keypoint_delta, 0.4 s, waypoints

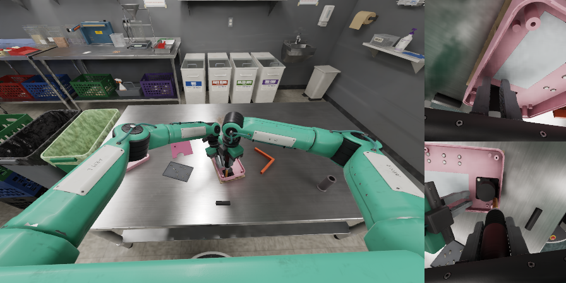R 72 529 394, 0 100 0, 53 0 -85, 30. L 49 658 460, 26 87 -43, 85 1 53, 14. Base. Camera 701, 0 72 70, 100 0 0

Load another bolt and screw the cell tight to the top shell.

R499501500511500483490500518 L500500500 B500500500
